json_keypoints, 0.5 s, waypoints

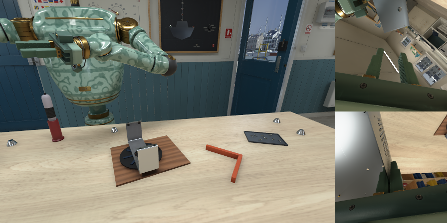R 557 -186 287, 41 37 -83, -55 83 11, 1. L 516 5 377, 64 -77 -3, 67 58 -46, 30. Base. Camera 1002 308 364, -93 13 -35, 15 99 -1
{"right": {"points": [507.8, -230.9, 387.0, 562.2, -194.6, 285.9, 550.9, -177.3, 288.1]}, "left": {"points": [439.2, 97.1, 381.7, 532.9, 19.7, 366.1, 499.4, -9.4, 388.8]}, "base": [0.0, 0.0, 0.000]}

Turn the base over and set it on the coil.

{"right": {"points": [507.6, -222.5, 422.5, 570.7, -179.8, 329.2, 564.6, -161.8, 335.5]}, "left": {"points": [437.2, 92.5, 379.0, 531.5, 15.2, 366.7, 497.7, -13.5, 389.4]}}
